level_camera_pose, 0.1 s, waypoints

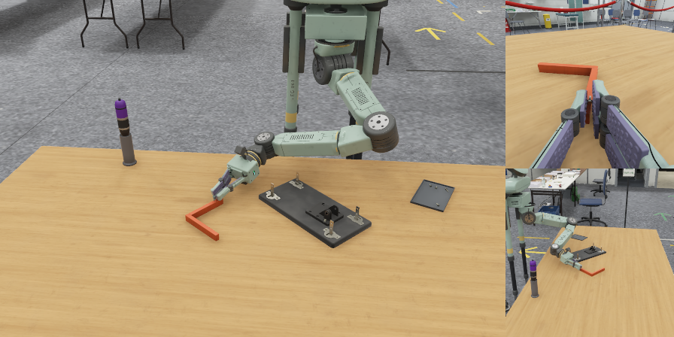R -107 755 1171, -59 26 -77, -79 0 61, 6. Base. Camera 788, 0 50 87, 100 1 0
R473689543441526423421500561006 B500500500

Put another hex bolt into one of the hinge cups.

R473684543441526423421500561000 B500501500
